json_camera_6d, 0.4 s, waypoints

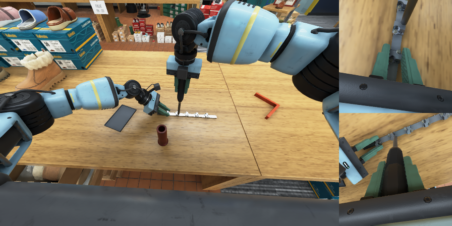R 48 -96 466, -1 62 78, 98 18 -13, 27. L -12 -5 602, 74 46 50, -9 79 -60, 19. Base. Camera 1259, 0 -60 -80
{"right": {"position": [0.048, -0.096, 0.466], "rotation": [0.219, -0.763, 0.608, 0.976, 0.178, -0.127], "gripper": 0.027}, "left": {"position": [-0.012, -0.005, 0.602], "rotation": [0.672, -0.399, -0.624, -0.087, 0.794, -0.601], "gripper": 0.019}, "base": [0.000, 0.000, 0.000]}

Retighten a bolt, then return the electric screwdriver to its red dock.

{"right": {"position": [0.049, -0.097, 0.466], "rotation": [0.218, -0.764, 0.607, 0.976, 0.178, -0.127], "gripper": 0.000}, "left": {"position": [-0.012, -0.005, 0.602], "rotation": [0.671, -0.399, -0.624, -0.086, 0.794, -0.601], "gripper": 0.000}, "base": [0.000, 0.000, 0.000]}
